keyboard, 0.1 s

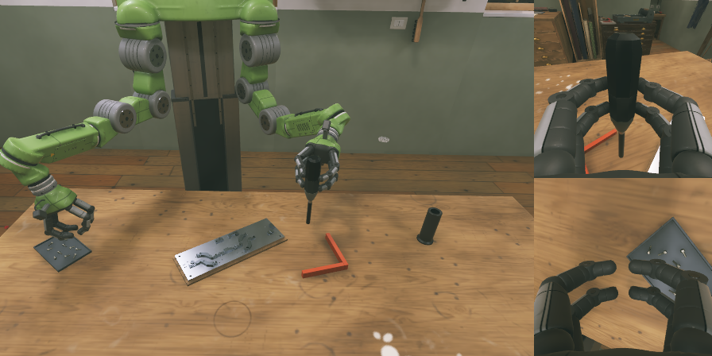R -516 643 696, 31 95 -3, -94 30 -19, 13, tips 18 -15 131, 18 14 131, -18 14 131, -18 -14 130. L 118 454 687, -33 25 -91, -94 -2 34, 27, tips 18 21 146, 18 -22 146, -18 -22 146, -18 21 146. Base. Camera 717, 1 55 84, 100 -1 0

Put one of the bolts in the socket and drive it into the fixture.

R> a22 f4 s4 e6 j3 x2 L> a24 f2 s5 k1 e1 x15
